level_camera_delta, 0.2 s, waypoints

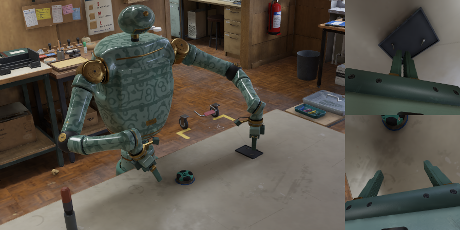R -126 932 1482, 33 91 26, 62 0 -79, 90. L 349 1002 1795, -2 100 -2, 20 2 98, 6. Base. Camera 1797, -2 41 91, 100 4 0

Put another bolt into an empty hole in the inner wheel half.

R500500500 L475486483493492510499 B500500500
